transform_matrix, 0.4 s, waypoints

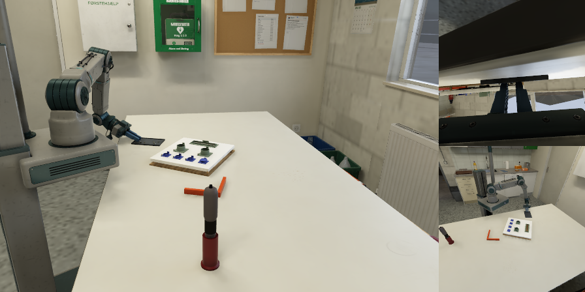R 450 309 19, 55 -71 -44, 79 62 0, 12. Base. Camera -253 -1186 569, 60 72 -34, 77 -64 2
matrix: -0.272 0.787 0.553 0.450 0.344 0.617 -0.708 0.309 -0.899 -0.003 -0.438 0.019; gripper: 0.012
base: 0.000 0.000 0.000

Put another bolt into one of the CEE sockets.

matrix: -0.272 0.787 0.553 0.452 0.344 0.617 -0.708 0.308 -0.899 -0.002 -0.439 0.018
